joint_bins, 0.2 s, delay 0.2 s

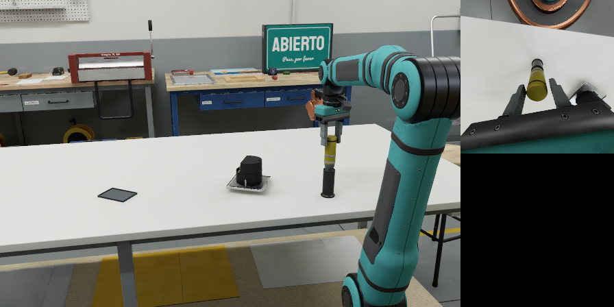R joints 4 -18 117 0 82 -24, 466 -27 196, -1 0 -100, -34 94 0, 48. Camera -814 509 607, 94 -15 -32, -16 -99 -2

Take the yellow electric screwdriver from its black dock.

128 128 131 129 123 128 111
